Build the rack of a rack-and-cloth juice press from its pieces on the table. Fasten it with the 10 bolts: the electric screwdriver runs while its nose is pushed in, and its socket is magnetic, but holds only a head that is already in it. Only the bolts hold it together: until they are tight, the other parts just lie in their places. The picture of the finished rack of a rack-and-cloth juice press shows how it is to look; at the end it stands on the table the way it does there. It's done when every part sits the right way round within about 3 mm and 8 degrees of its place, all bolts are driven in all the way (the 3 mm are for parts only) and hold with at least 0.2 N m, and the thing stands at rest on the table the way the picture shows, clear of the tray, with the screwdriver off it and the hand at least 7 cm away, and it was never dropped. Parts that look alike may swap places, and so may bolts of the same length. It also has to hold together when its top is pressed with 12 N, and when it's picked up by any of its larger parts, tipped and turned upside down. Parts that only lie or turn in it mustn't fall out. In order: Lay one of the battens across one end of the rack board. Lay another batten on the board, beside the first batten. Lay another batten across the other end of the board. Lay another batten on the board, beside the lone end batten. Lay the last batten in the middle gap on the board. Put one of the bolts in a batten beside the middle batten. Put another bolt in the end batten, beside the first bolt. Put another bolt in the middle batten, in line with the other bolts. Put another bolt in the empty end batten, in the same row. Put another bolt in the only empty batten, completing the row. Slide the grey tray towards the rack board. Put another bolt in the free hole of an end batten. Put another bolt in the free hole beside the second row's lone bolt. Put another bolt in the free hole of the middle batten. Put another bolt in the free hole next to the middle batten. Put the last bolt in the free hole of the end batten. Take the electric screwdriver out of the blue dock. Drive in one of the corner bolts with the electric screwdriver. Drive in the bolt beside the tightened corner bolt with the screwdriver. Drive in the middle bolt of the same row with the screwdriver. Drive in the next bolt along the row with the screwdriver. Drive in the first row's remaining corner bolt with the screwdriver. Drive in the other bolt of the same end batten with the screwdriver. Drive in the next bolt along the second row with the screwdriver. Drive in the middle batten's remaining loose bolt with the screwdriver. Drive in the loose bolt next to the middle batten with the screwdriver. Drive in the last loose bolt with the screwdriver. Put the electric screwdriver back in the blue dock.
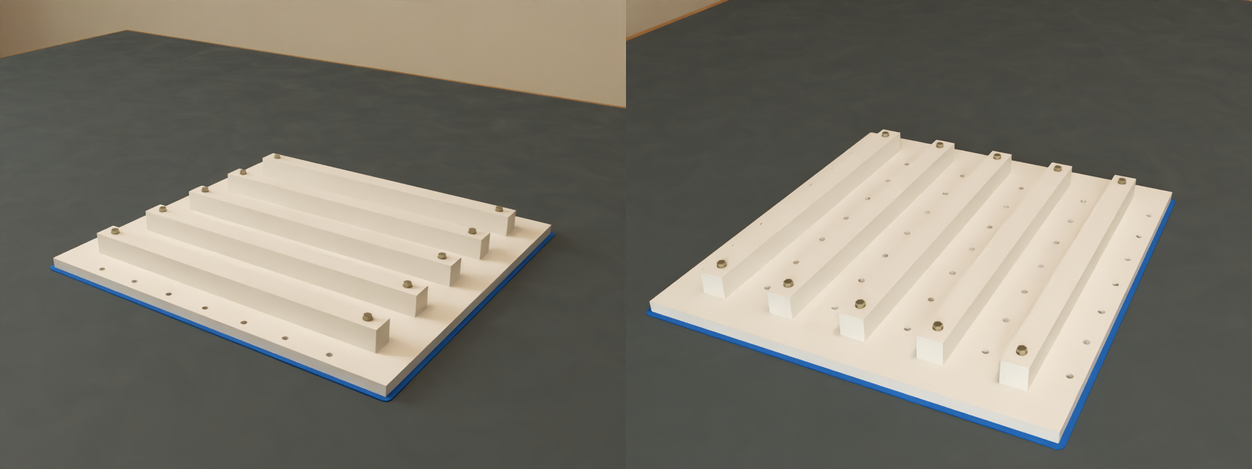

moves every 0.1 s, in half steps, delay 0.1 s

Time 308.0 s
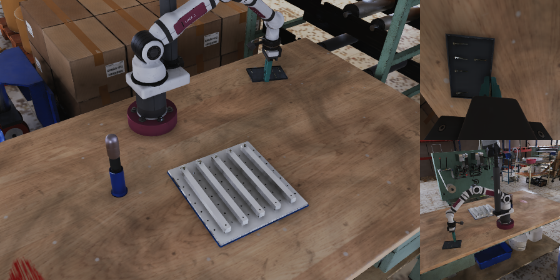C540 R565740623501600500520500402003

R499498485
R496498479
R494498476
R495498473
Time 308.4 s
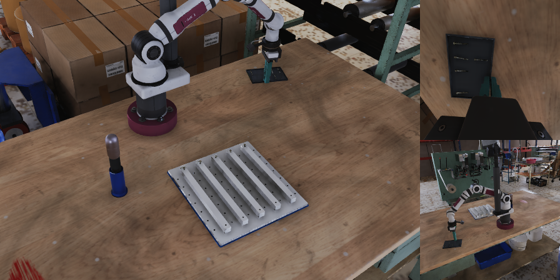C540 R564740620501600501520500402003

R497498472
R497498472
R495498473
R494498471
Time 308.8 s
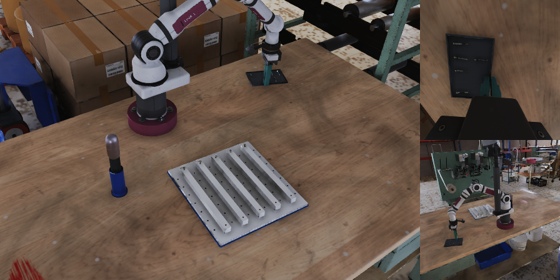C540 R563740615501600501520500402003

R497498472
R497498472
R497498472
R494498471
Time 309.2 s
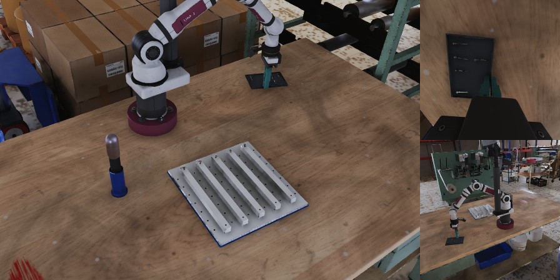C540 R563740610501600500520500402003

R495498473
R495500473
R497500477
R496500479
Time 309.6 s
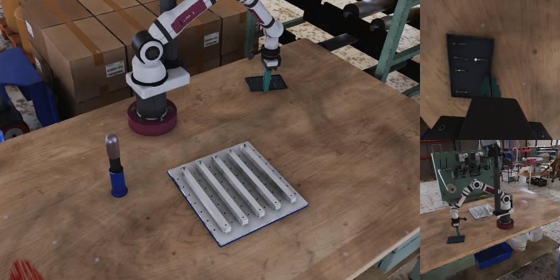C540 R562740605501600501520500402003

R496500484
hold
hold
R501500497
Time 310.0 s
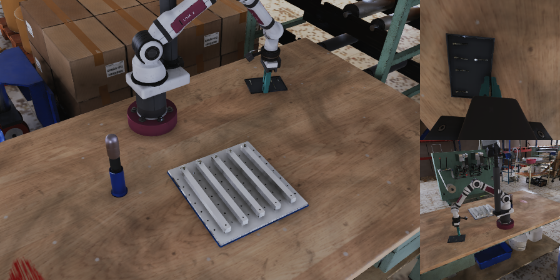C540 R561740603501600500520500402003

hold
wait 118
R501500497500500500514
R501500497500500500507
hold
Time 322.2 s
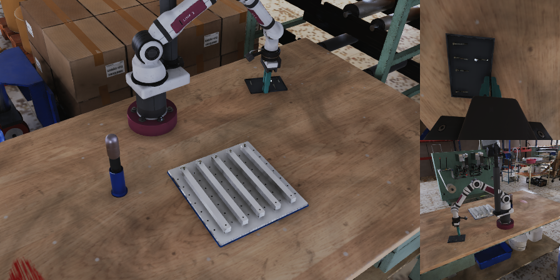C540 R561740603500600500520500402003

hold
R500496500
R501486502499500498500
R501476502501502497500
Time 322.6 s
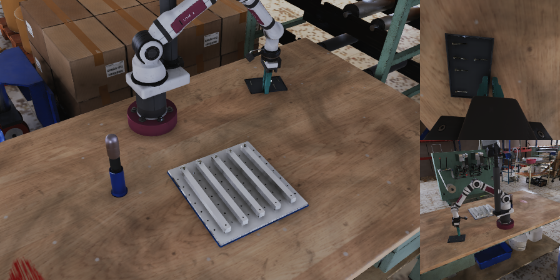C540 R562740602500600500520500402010

R498464505498508496500
R495462507497516499500
R494468510492524502500
R492480511488532504500
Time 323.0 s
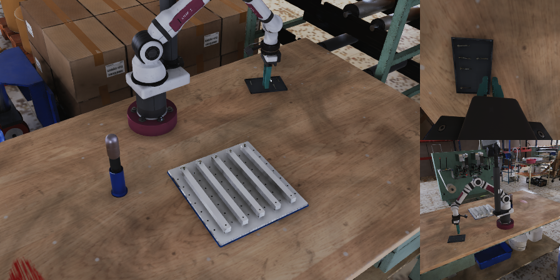C540 R561734603502600499514499401010

R488488511486536503500
R486492512486534503500
R489494513483534502500
R487496514482534500504
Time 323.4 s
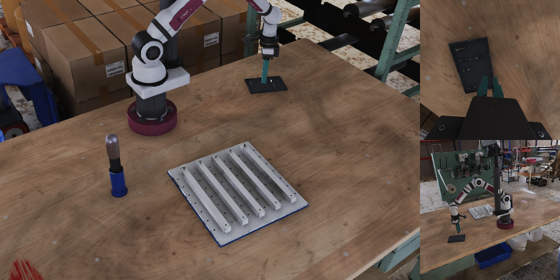C540 R559730605499599490491490401010

R487498514483534498500
R487500514483534498500
R489500514482534496500
R489500513483534493500
